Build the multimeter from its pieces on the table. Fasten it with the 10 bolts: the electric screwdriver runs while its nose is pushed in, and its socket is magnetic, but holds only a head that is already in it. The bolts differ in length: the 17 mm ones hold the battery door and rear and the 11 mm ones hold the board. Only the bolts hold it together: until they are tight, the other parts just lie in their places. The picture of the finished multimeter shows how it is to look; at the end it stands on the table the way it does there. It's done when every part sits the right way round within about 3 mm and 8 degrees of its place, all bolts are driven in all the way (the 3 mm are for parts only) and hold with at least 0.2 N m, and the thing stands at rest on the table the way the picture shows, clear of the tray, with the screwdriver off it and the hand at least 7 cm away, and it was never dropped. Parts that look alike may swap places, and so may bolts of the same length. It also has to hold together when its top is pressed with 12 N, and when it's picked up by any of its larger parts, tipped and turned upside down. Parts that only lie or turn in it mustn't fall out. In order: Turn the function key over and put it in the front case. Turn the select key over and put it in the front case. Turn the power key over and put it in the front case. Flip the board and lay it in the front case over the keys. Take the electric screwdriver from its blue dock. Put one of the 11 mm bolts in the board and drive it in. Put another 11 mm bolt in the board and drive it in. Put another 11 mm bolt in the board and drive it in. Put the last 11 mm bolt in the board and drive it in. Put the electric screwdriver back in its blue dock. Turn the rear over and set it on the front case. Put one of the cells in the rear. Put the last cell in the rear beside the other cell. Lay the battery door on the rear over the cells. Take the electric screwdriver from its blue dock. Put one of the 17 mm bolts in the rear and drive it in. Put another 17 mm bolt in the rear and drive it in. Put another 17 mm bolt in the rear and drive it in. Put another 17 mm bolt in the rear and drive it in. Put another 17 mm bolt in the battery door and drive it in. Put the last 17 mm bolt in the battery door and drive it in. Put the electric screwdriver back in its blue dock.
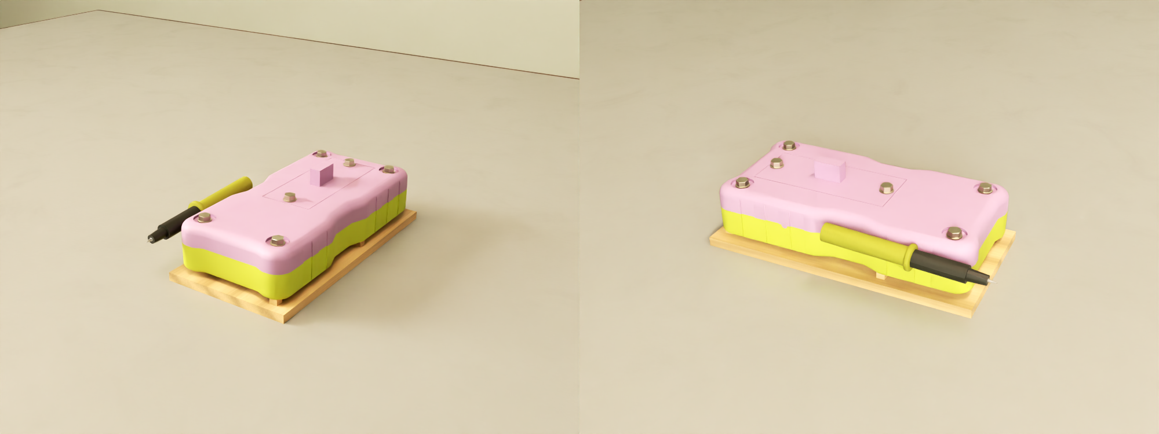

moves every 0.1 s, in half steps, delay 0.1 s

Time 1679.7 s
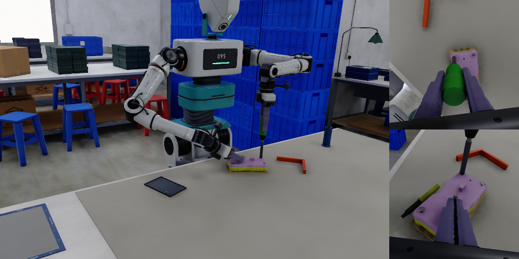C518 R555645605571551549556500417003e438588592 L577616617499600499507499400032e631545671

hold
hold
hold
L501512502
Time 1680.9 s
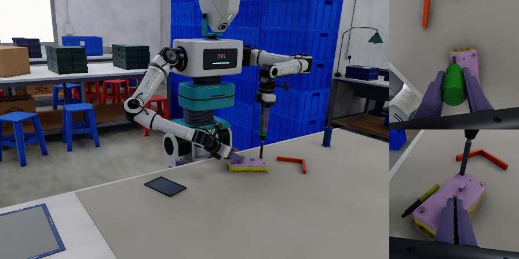C518 R555645605571551549556500417003e438588592 L577616617499600499507499400032e631546671

L500512500
L500512500
hold
hold
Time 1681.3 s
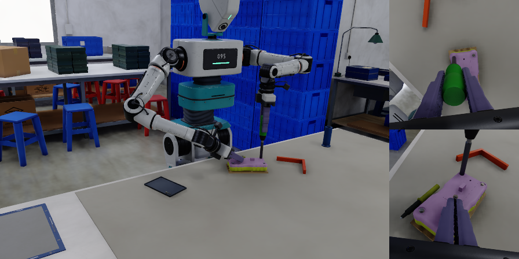C518 R555645605571552549556500417003e438588592 L577616617499600499507499400032e631546671

hold
hold
hold
hold
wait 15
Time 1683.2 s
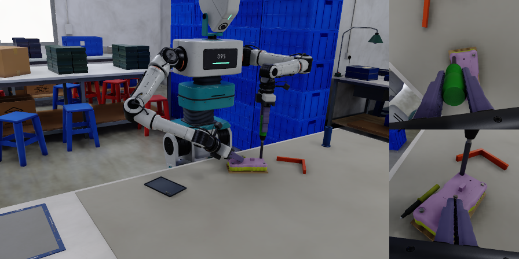C518 R555645605571552549556500417003e438588592 L577616617499600499507499400032e631546671

hold
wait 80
L501508502
L501502502
L501494502
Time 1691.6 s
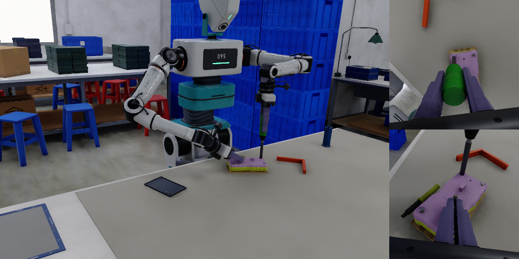C518 R555645605571551549557500417003e437588592 L577616617499600499507499400032e631546671

L500490500
L500486500
L499474498
L500468494
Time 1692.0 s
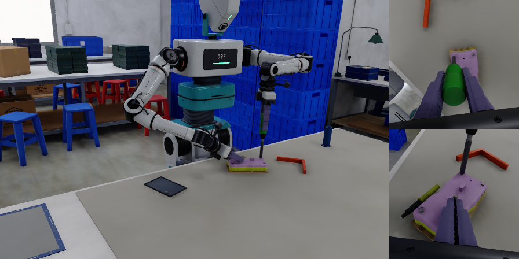C518 R555645605571551549557501418003e437588592 L577613617499600499507499400032e631545671

R498506501 L497458486
R498502501 L495440474
R497496499 L494430468
R499484498502500499500 L494440472
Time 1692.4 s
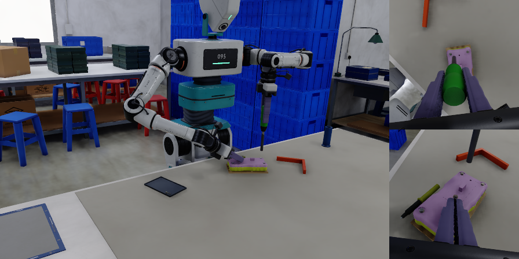C518 R555645605570552549557501418003e437588592 L576602613498600499507500400032e630540669

R511474500505500492500 L495458481
R534476506512500481500 L498480490
R559480514520498469500
R575480519525500463500
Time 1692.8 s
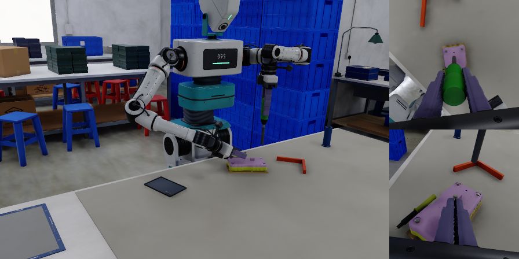C518 R560640605575541552557500418003e439590593 L575595610499600499507499400032e627535666

R573482520525502463500
R559488516519502471500
R538492511512502481500
R517496504505500492500
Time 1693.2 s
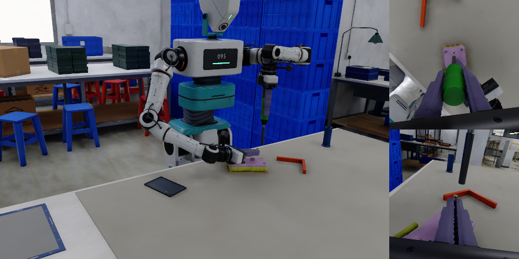C518 R574637609582513557557500418003e453603601 L575595610499600499507499400032e627535666

hold
hold
hold
hold
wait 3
